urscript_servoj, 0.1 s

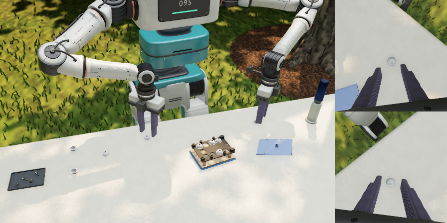R joints 67 55 -103 131 -122 77 -47, 282 -200 35, -1 0 -100, 78 63 -1, 44. L joints 85 58 -116 117 -107 64 -78, 365 263 37, 0 0 -100, -63 78 0, 44. Torso joints 391. Base. Camera 1190 -456 831, -75 28 -60, 35 94 0
servoj([1.1624, 0.9562, -1.7894, 2.2948, -2.1208, 1.3359, -0.8214]) # right
rq_move(167) # right
servoj([1.4787, 1.0120, -2.0266, 2.0345, -1.8731, 1.1245, -1.3621]) # left
rq_move(168) # left
set_torso([0.391])
set_base([0.000, 0.000, 0.0000])

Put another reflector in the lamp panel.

servoj([1.4753, 1.0112, -2.0259, 2.0327, -1.8752, 1.1231, -1.3534]) # left
rq_move(194) # left
